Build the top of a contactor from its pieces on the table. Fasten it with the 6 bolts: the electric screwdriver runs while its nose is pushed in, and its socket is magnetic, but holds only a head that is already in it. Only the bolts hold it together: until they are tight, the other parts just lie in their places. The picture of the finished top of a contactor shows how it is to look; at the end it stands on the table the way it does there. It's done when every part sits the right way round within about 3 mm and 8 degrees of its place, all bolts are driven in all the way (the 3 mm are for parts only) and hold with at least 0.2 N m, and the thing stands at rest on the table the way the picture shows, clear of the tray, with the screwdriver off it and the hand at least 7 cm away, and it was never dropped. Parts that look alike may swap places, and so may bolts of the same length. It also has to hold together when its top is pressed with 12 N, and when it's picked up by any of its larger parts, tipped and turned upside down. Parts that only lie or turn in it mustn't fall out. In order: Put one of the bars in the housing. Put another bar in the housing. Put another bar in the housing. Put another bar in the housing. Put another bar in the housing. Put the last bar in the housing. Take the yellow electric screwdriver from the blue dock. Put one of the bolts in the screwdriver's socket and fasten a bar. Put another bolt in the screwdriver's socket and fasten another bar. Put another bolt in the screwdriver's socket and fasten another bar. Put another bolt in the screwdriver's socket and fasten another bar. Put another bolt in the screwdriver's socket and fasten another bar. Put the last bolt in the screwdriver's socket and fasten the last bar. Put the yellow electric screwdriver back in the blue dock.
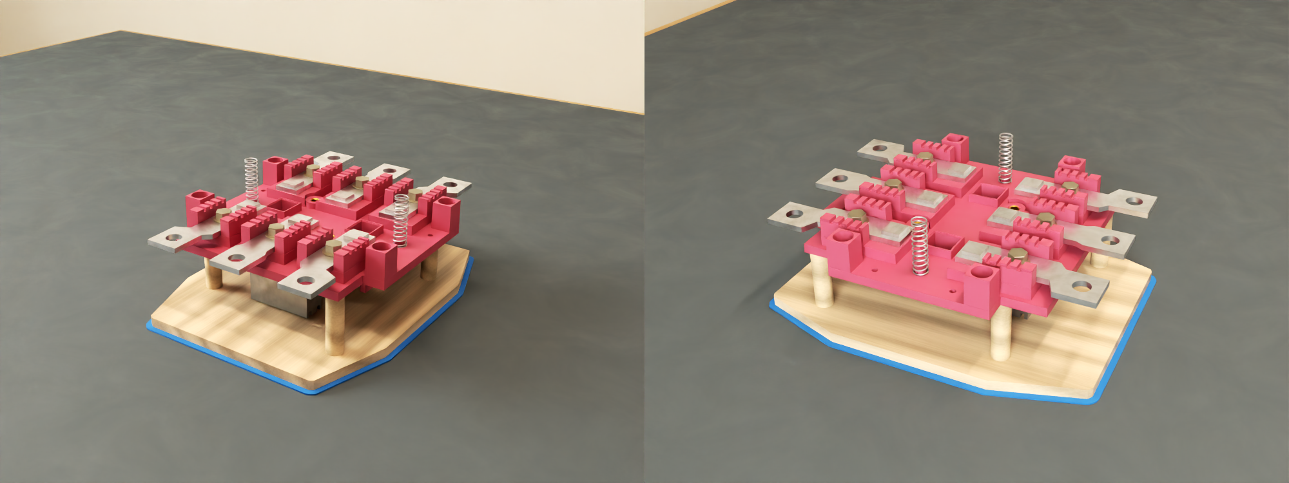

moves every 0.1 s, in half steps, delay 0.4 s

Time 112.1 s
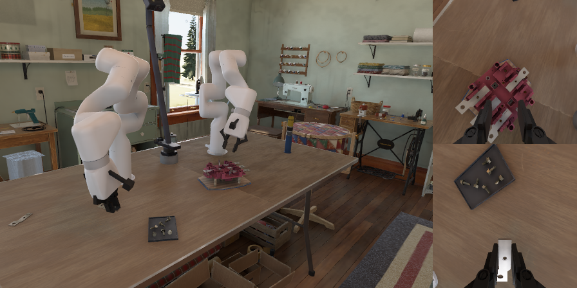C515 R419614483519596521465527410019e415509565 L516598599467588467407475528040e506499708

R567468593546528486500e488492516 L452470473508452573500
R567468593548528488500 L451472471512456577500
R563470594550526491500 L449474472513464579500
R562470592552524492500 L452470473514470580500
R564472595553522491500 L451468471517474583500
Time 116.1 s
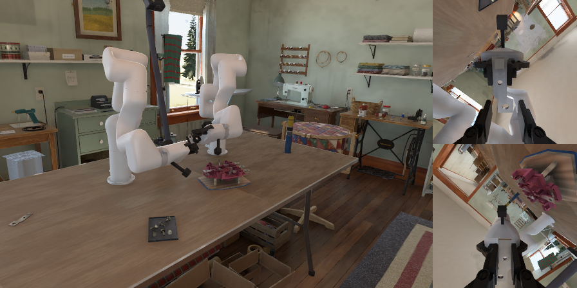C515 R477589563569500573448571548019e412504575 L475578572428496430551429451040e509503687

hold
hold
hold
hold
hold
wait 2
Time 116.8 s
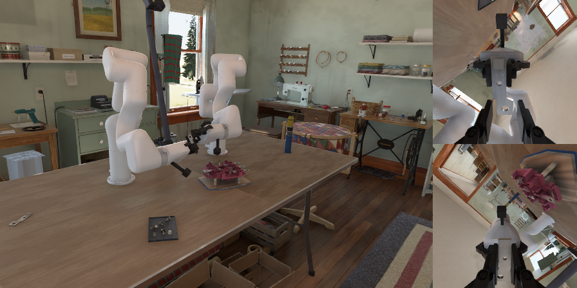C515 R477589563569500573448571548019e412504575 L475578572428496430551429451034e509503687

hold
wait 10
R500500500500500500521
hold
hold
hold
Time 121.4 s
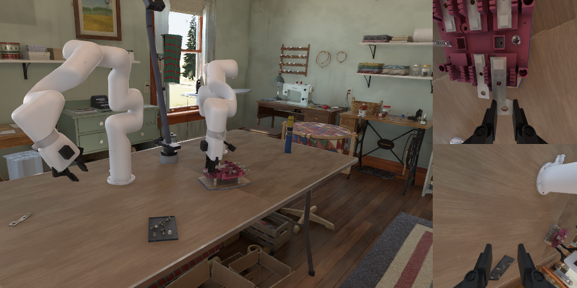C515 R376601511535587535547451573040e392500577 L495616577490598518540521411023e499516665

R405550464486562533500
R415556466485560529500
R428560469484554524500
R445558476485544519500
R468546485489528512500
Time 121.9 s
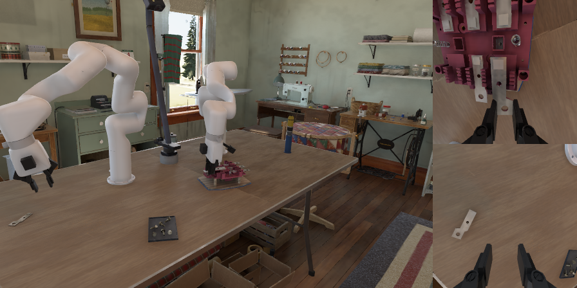C515 R349609500517597517591478534040e403506563 L495618577491598519540521411023e499517664

R482534492494516508500
R493518495495506504500
hold
hold
hold
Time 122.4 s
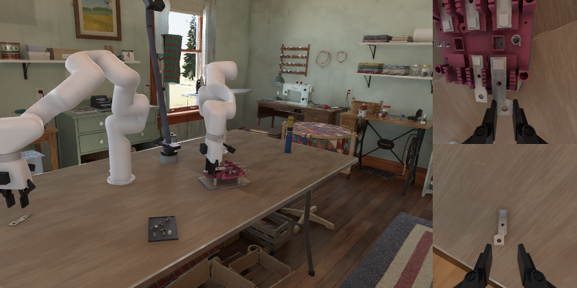C515 R332623494502600502600498493040e406514550 L495618577491598519540521411023e499517664

hold
hold
hold
hold
hold
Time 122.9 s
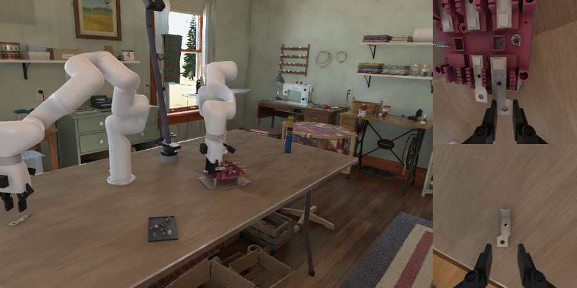C515 R331625493500600500600500491040e406515549 L495618577491598520540522411023e499517664

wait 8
L500502500499500498500
L501506502
L500510503
L501510502
L500508500
L500504497
L502502496
L503500495
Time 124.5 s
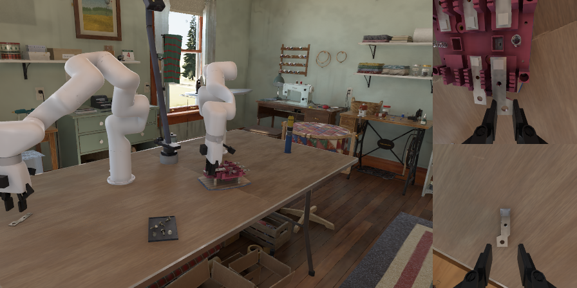C515 R331625493500600500600500491040e406515549 L495619577492598519540521411023e499517664

L502502496
L502504499
L500506500493502498500
L500506500486502493500
L498504501482500492500
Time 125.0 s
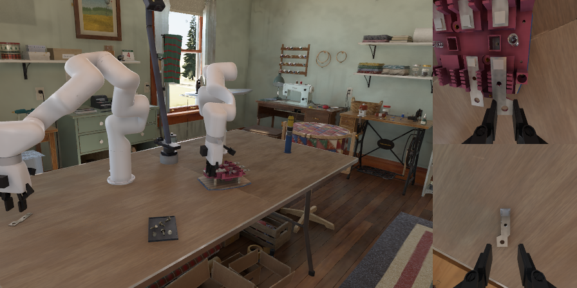C515 R331625493500600500600500491040e406515549 L496620576492598519540521411023e499517663

L498504501478500490500
L500504503479500491500
L498502501485500495500
L501502502492500497500
L500502500
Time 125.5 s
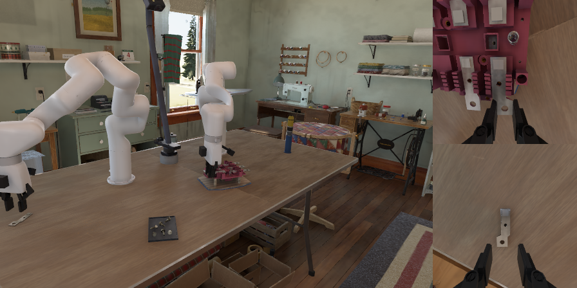C515 R331625493500600500600500491040e406515549 L496622577496599509540510409023e498515666

L498504501
L500502500
hold
hold
hold
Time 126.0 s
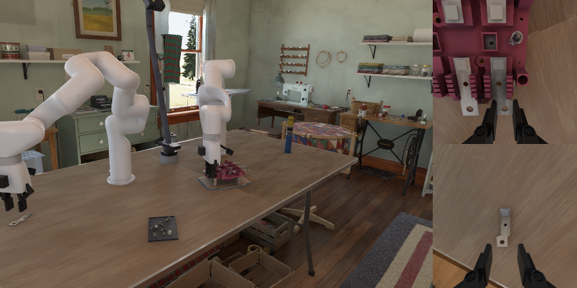C515 R331625493500600500600500491040e406515549 L496622577500600500540500408023e497512671

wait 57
L500500500499500498517
hold
hold
hold
hold
hold
hold
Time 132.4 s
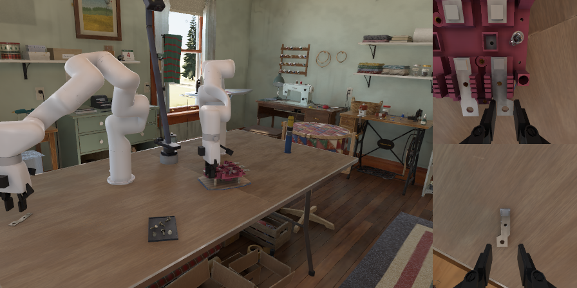C515 R331625493500600500600500491040e406515549 L496623577500600500540499408032e497512671

R499504496 L500496500
R498512491 L500488500
R495524485 L504472499
R491536481500498500500 L512456495500502500520
R494542484 L532442491500508500500
R496540490 L552434492501514502500
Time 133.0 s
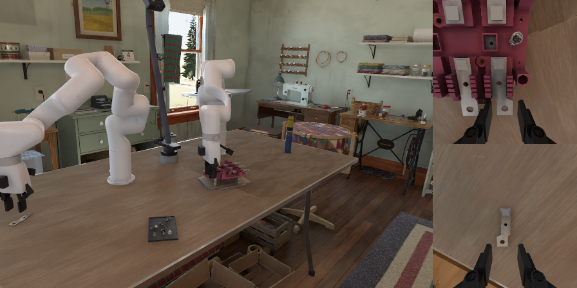C515 R331626492500600500600500491040e406515548 L496622577500600499540499408040e497512671

R498532494 L569428501500518500500
R497520497498498501500 L575430517500520500500
R499508498 L581436533500522500500
R500504503500500500469 L585438540500522500500
L579444548503522500500
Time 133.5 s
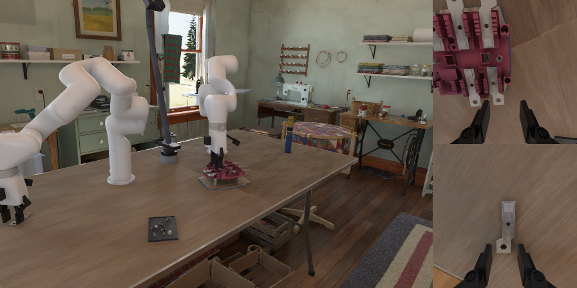C515 R330635489501600501600499491040e404521541 L504608576500600499534499406051e500509675

L577448552503522500500
L578450557500522500500
L578454562500522500500
L576456563502522499500
L578460565503522500500
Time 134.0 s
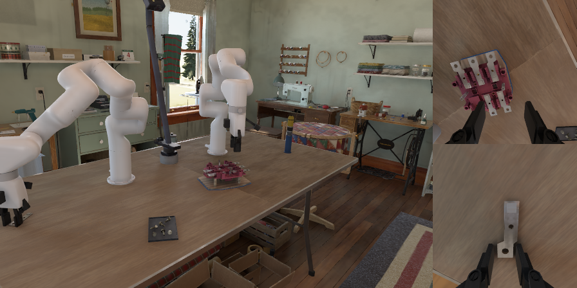C515 R329637489500600500600500492030e403522540 L525592586500600499514499401060e506503687

L576464566503522500500
L572464567500522500500
L569464570500522500500
L574464576500520500500
L568470576503522500500
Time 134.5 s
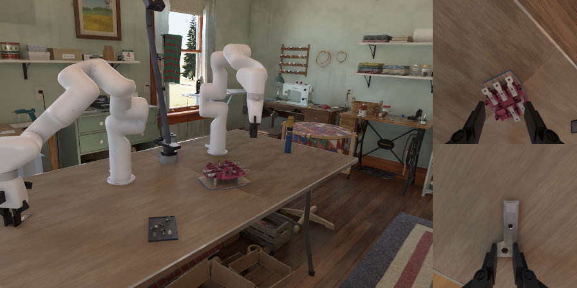C515 R329637489500600500600500492023e404522540 L546580602500600499493499400060e509500701

L567468574502522499500
L568468576500522500500e507502539
L571470579500522500500
L567474577502522499500
L565474578502522499500
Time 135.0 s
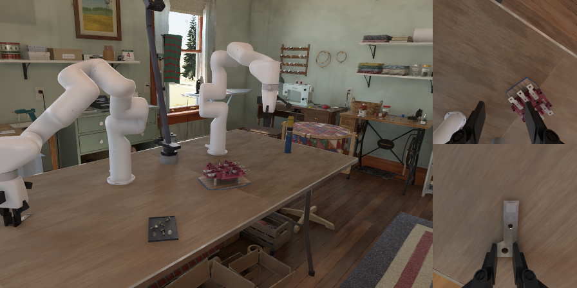C515 R329637489500600500600500492023e404522540 L564571621500600499473499404060e510499713

L567474583500522500500
L565478584500522500500
L560480581500522500500
L564480585502522499500
L562482589503522500500e507504515
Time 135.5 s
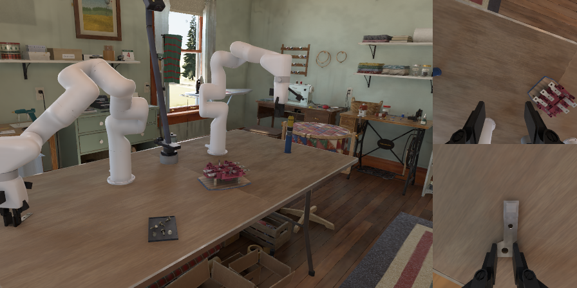C515 R329637489500600500600500492023e404522540 L582564642500600499454499411060e511500722

L557486591501522502500
L556488592500522500500
L559490595502522499500
L556494595502522499500
L551496596500522500500
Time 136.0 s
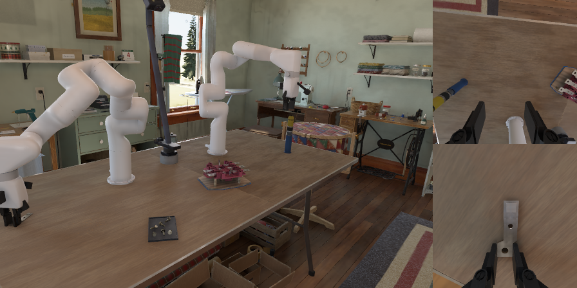C515 R329637489500600500600500492023e404522540 L598559665500600500436499423060e511500727

L548498601500522500500
L543502598500522500500e510502502
L536510596502522499500
L529520597502522499500
L514532589502520499500
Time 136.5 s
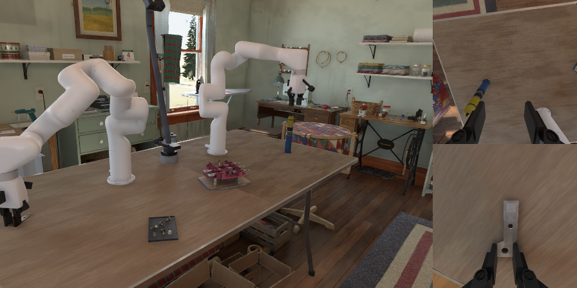C515 R329637489500600500600500492023e404522540 L613557690500600499422499438060e513501727

L498546586500518500500
L490544567500514500500
R502502499 L487534540500508500500
L492518515502506499500
R500502500
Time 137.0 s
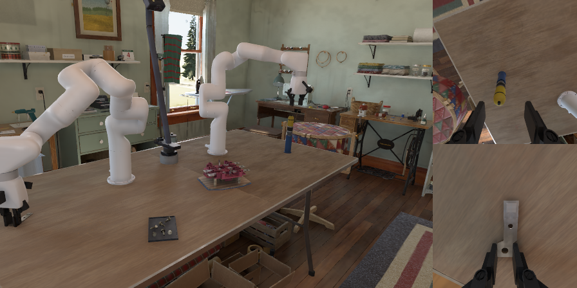C515 R329637489500600500600500492023e404522540 L619562715500600500411500454060e515501729

L500500500
hold
hold
hold
hold
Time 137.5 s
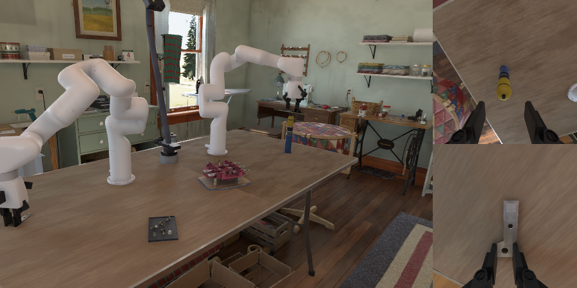C515 R329637489500600500600500492023e404522540 L617568723500600500408500460060e512503736

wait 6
R502500499
R502496499
R503486497500498500500
R506472492500494500500
R514460483500484500500
R530452471501470502500
R544446462503456500500
R561446458503446500500
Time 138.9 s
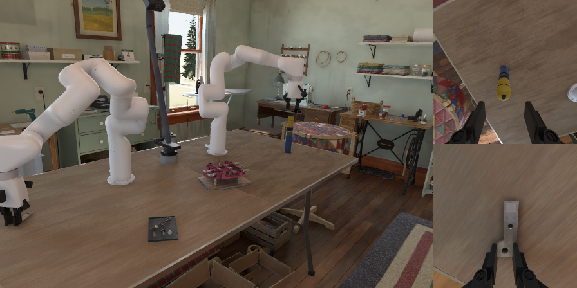C515 R330635488500600500600500493023e404522541 L617568723500600500408500460060e512503736

R572444458503438500500
R583446465504434499500
R590448475504434499500
R593454485504436499500
R598456494504436499500
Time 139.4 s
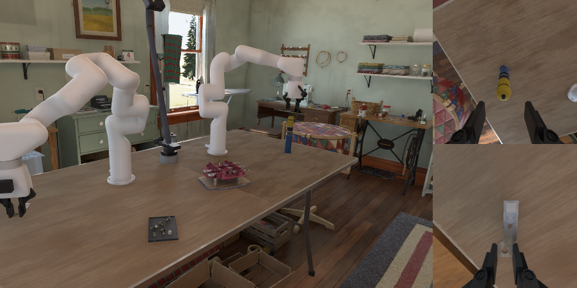C515 R341622480500600501596500529023e406516548 L617568723500600500408500460060e512503736

R602460504504434499500
R600462511504434499500
R602464520505434496500
R600466524505434496500
R597474532506434498500
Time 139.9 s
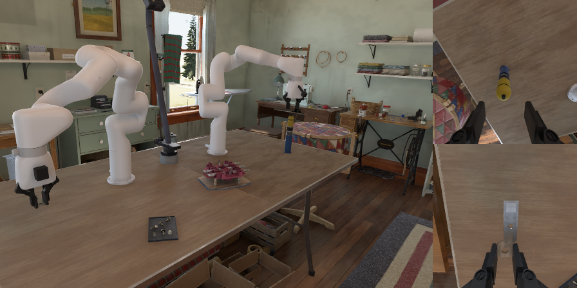C515 R365609475499600503562498579023e408508561 L617568723500600500408500460060e512503736

R600474535505434496500
R601474542505434496500
R595474545505436496500
R594478548505434496500
R590482549505436496500
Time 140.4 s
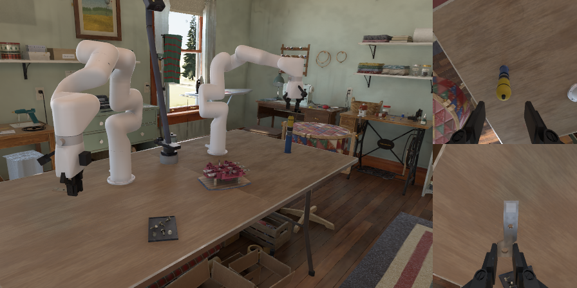C515 R392601481498600506505494600023e398501576 L617568723500600500408500460060e512503736

R589484550505436496500
R590484552505436496500
R590488557506436495500e484502500
R592488560506434495500
R588488561506434495500
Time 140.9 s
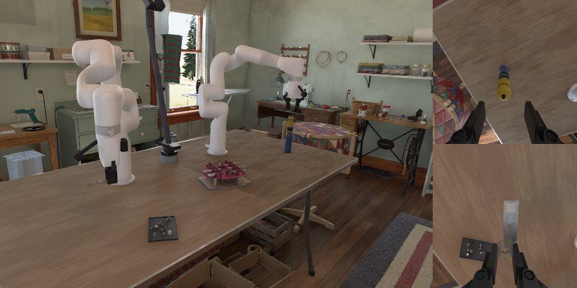C515 R417595494498600508447492585023e384500584 L617568723500600500408500460060e512503736

R586488563505434493500
R585490567506434495500
R584492573508434493500e502500490
R581494572506436492500
R576498572506436492500
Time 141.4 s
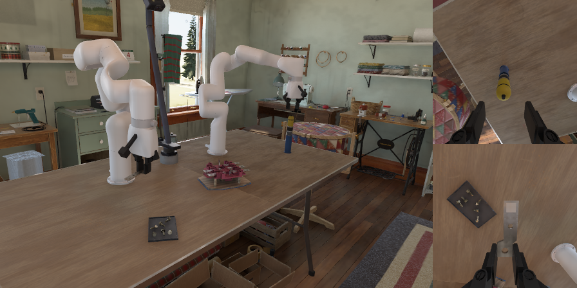C515 R440592509496599511408492539023e380500584 L617568723500600500408500460060e512503736

R577504576506434492500
R573508577506436492500
R567510577505436490500
R565512581505436490500
R563518588505434490500
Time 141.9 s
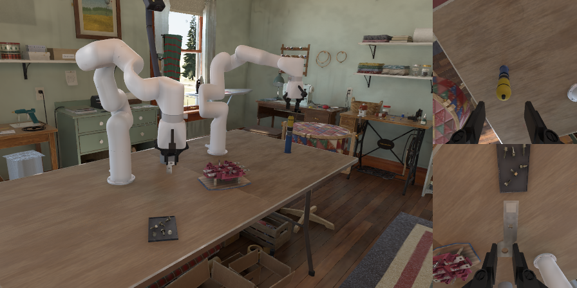C515 R461590528495599513402498479023e382500583 L617568723500600500408500460060e512503736

R557522591506434492500
R549522587506438489500
R546524595508436488500
R537528595506436489500
R529534594506436489500
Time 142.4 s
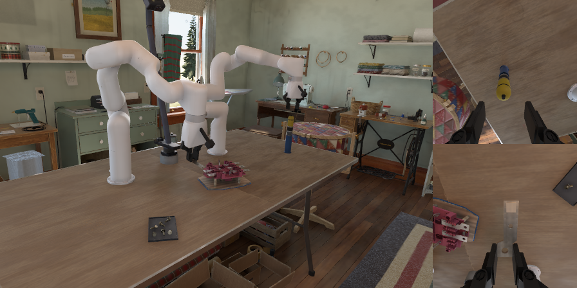C515 R479594550493599515431506428023e390499584 L617568723500600500408500460060e512503736

R519540595506436489500
R508544594508438488500
R496548593506438489500
R487546583506446489500
R481542575505454490500
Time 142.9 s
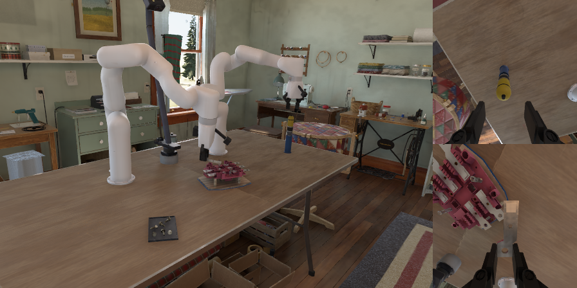C515 R489602575493598517485516403023e397499587 L617568723500600500408500460060e512503736

R478534557505468493500
R484524540503482495500
R490514522502492496500
R495506510
R500500500500500500500
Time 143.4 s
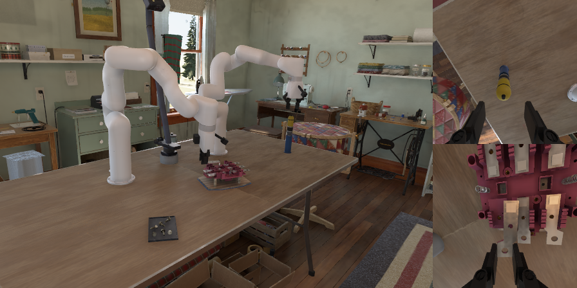C515 R487613597492598519535520408023e400499590 L617568723500600500408500460060e512503736

hold
hold
hold
R500500500
hold
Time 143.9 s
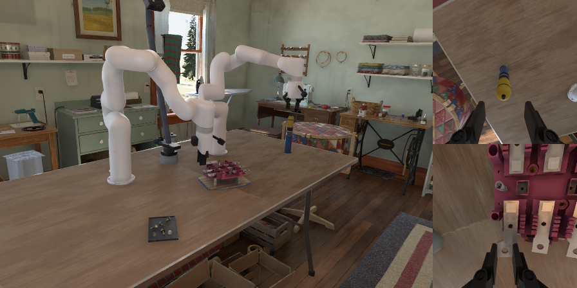C515 R485616601493598519540521411023e400499590 L617568723500600500408500460060e512503736

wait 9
R500500500
R500504500
R500506500
R498510501
R500508500
R499508498
R502502496
R502502496
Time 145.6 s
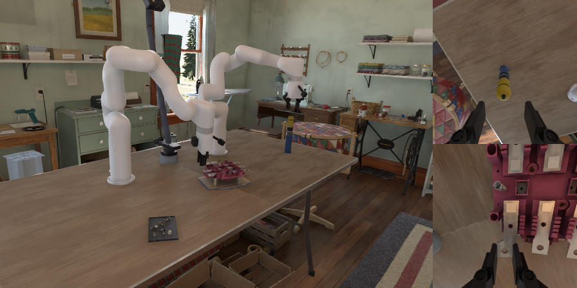C515 R485617601493598519540521411023e400499591 L617568723500600500408500460060e512503736

R503500495
R503502497
R502504499
R500506500492500497500
R498506501483500493500
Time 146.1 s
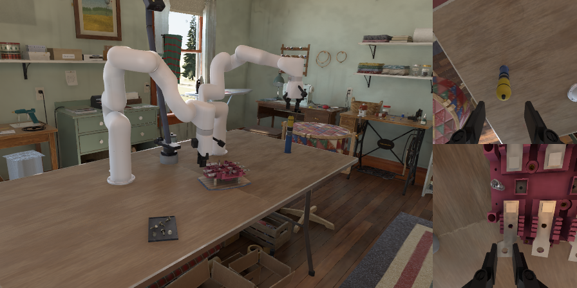C515 R485618601493598519540521411023e401499591 L617568723500600500408500460060e512503736

R500506503479500491500
R500508503479500491500
R500508503483500493500
R498506501489500494500
R498504501493500495500
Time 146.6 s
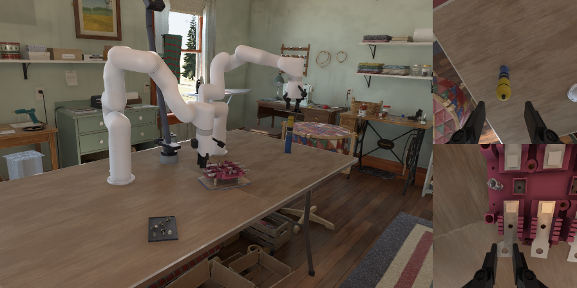C515 R485620600495599514541515410023e401499591 L617568723500600500408500460060e512503736

R498504501
hold
hold
hold
hold
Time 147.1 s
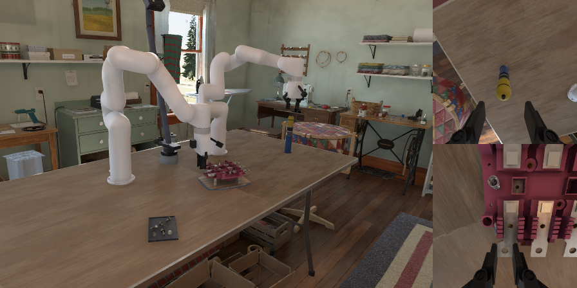C515 R485621601501600500541500409023e400499591 L617568723500600500408500460060e512503736

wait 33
R500502500500500500517
hold
hold
hold
hold
hold
hold
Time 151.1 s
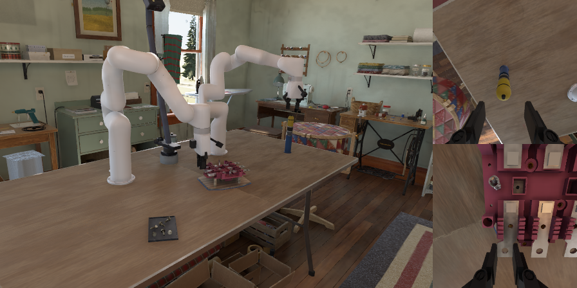C515 R485622601501600500541500409026e400499591 L617568723500600500408500460060e512503736

R500494500
R500490500
R497478500
R489468499e469498474
R475452498
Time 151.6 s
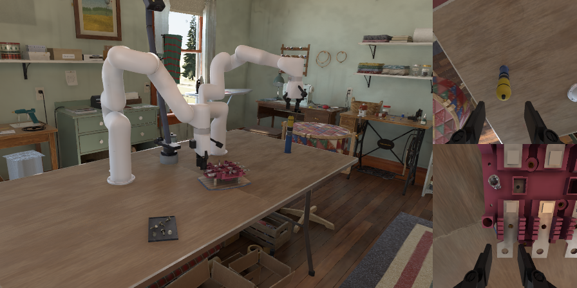C515 R485622601501600500541500409040e400499591 L617568723500600500408500460060e512503736

R456444496
R443438486
R434440473500500503500
R427446455
R428450441e391546460
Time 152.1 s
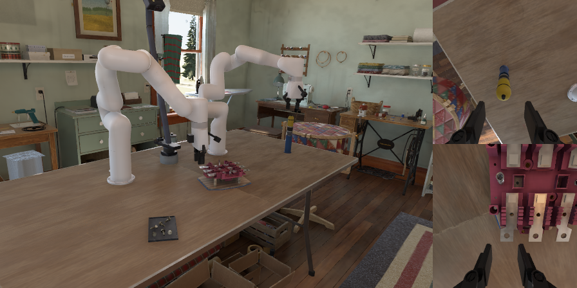C515 R481613601501600500541500409040e392499586 L617568723500600500408500460060e512503736

R430458428
R439468423
R444476414
R447482408e437542507
R450486406
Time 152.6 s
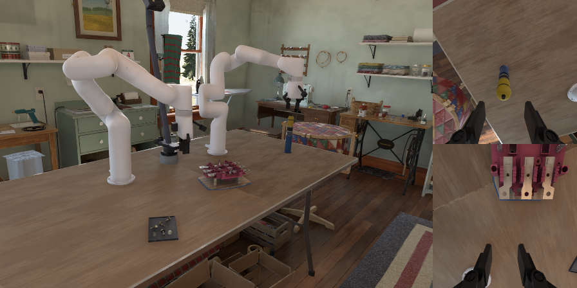C515 R463599590502600501541500409040e364507573 L617568723499600500408500460060e512503736

R452492402
R455496399
R456498395e482512519
R462502395
R468506393
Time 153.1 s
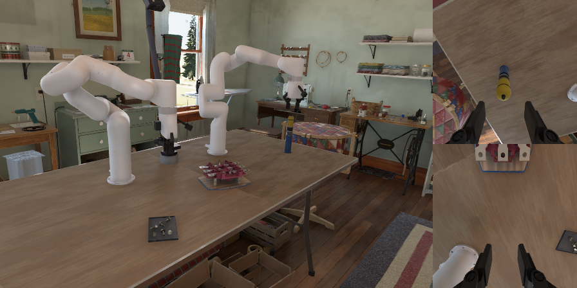C515 R449594567501600501541500409040e343520573 L617568723499600500408500460060e512503736

R472512395497500503500e514486498
R475516395
R479524396
R483528398e533480477
R486532396
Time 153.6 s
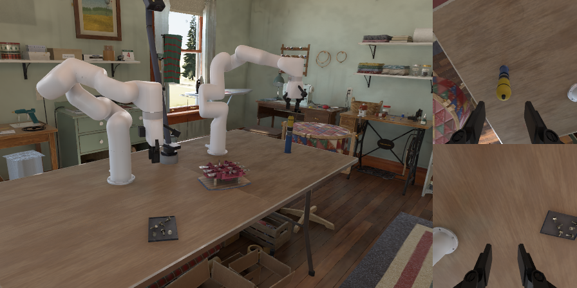C515 R439594540501600501541501409040e339522578 L617568723500600500408500460060e512503736

R493532400
R501538401e550484451
R508544406
R519552412e550504433
R530558416
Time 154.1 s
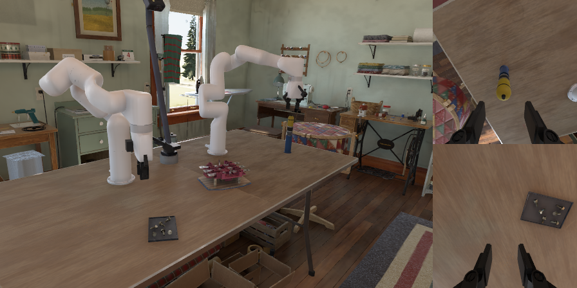C515 R435601513500600501541501409040e347517572 L617568723500600500408500460060e512503736

R537560430
R541554446497500500500
R535544464
R527532479
R515516487
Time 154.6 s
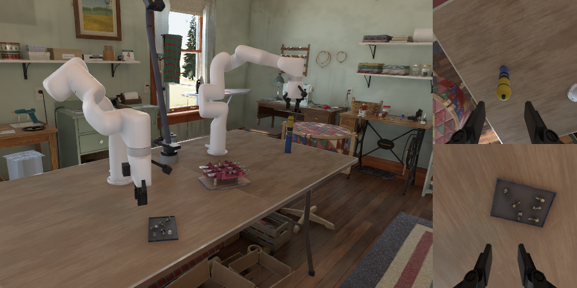C515 R439615490499600501541501409040e361517555 L617568723500600500408500460060e512503736

hold
hold
R501500502
hold
hold
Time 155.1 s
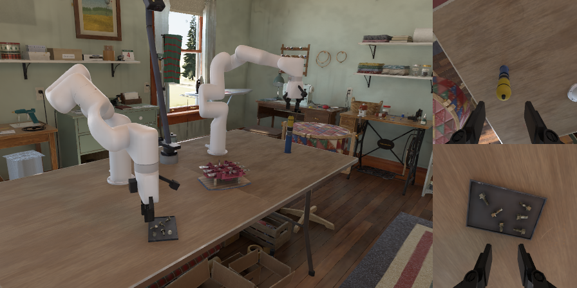C515 R445624483499600501541501409040e367523543 L617568723500600500408500460060e512503736

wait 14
R503498497500494500472 L501504502
R509496489500482500500 L500514503
R522492476499464498500 L498528504500498500500
R534490460499442498500 L500542506e498504513
R542486450497424497500 L501552510
R553484448496414498500 L498558507
